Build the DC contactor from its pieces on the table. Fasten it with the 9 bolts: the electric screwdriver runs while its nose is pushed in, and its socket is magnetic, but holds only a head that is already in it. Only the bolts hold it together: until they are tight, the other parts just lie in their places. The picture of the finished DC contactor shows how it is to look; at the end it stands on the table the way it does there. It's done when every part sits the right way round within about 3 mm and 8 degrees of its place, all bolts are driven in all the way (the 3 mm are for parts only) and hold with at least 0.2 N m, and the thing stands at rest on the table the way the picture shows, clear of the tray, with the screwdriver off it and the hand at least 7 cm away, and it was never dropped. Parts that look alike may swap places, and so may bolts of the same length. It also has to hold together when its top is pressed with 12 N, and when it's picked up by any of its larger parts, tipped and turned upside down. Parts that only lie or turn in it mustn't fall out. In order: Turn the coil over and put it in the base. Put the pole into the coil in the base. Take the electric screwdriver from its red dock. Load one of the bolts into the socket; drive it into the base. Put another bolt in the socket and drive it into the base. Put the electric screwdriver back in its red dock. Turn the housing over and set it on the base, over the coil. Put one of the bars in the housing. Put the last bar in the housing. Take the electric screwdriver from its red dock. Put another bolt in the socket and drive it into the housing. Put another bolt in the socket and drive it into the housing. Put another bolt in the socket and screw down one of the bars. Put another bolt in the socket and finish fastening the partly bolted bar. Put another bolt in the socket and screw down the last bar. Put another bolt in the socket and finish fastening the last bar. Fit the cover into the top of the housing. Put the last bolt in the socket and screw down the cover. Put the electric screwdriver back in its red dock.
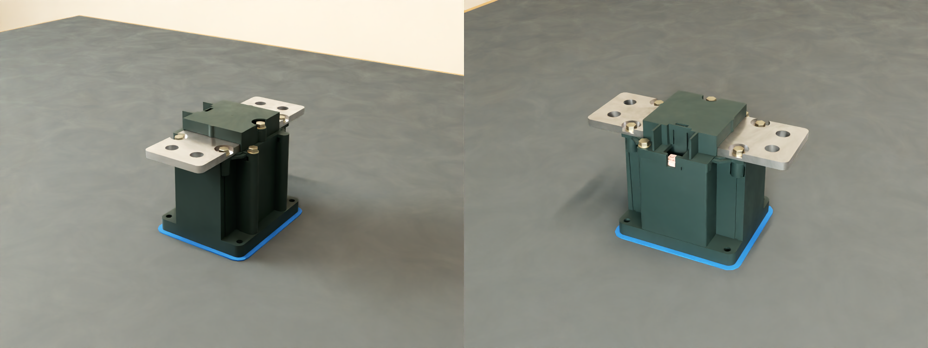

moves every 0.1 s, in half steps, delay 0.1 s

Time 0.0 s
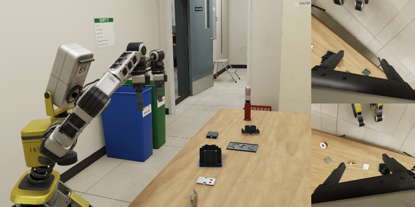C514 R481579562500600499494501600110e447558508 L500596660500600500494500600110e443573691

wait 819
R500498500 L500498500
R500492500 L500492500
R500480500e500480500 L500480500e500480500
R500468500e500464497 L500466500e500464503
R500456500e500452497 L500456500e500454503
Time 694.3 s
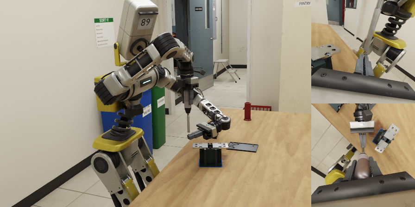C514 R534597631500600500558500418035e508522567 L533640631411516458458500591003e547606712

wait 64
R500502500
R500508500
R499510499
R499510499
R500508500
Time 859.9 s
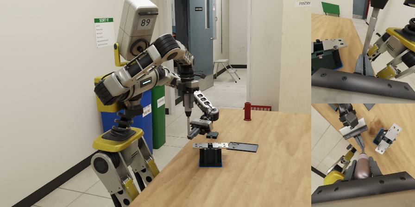C514 R534601631499600500558501418035e509524567 L534641631434533432429504571003e541594728

hold
R500508500
hold
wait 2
R500502500
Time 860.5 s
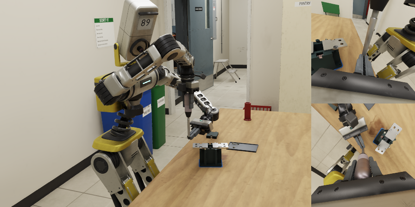C514 R534602631499600500558501418035e509524567 L534641631434533432429504571003e541594728

R500494500
R500494500
hold
hold
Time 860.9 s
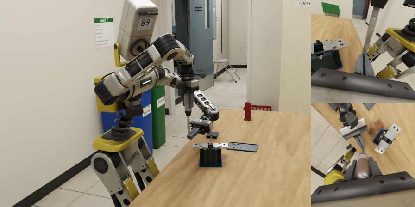C514 R534601631499600500558500418035e509523567 L534641631434532432429504571003e541594728

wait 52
R500500500
R500494500
R500488500
R500484500
R500484500
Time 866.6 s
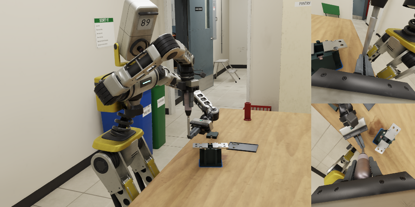C514 R534600631499600500558500418035e509523567 L534640631434532432429504571003e541594728

R500490500
hold
L500502500
hold
hold
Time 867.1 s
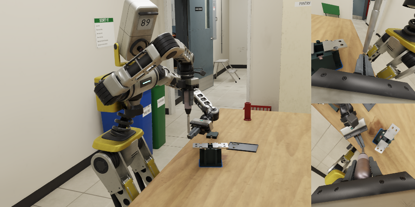C514 R534598631499600500558500418035e508522567 L534640631434532432429504571003e541594728

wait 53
R500502500
R500508500
R499510499
R499510499 L500498500
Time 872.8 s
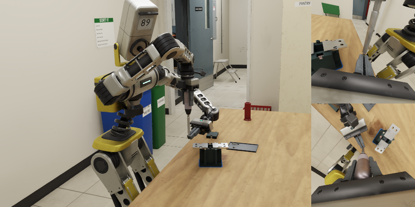C514 R534599631499600500558500418035e509523567 L534641631434532432429504571003e541594728

R500508500
R499506501
R500508500
R500510500
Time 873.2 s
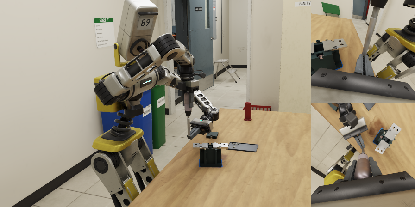C514 R534601631499600500558500418035e509523567 L534641631434532432429504571003e541594728

R500510500
R500510500
R500510500
R500510500
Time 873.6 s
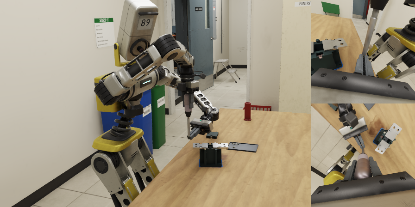C514 R534602631499600500558501418035e509524567 L534641631434533432429504571003e541594728

hold
hold
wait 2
R499502501
R499496501
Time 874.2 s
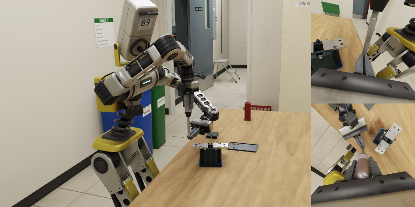C514 R534602631499600500558500418035e510524567 L534641631434533432429504571003e541594728

R500496500
R500500500
hold
hold
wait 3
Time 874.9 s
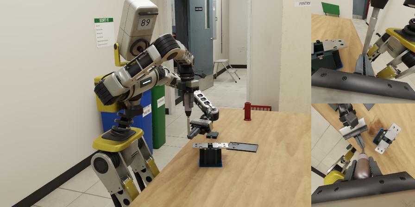C514 R534601631499600500558500418035e509524567 L534641631434532432429504571003e541594728

hold
hold
hold
hold
hold
L500498500
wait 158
R500500500
R500494500
R500488500
R500484500
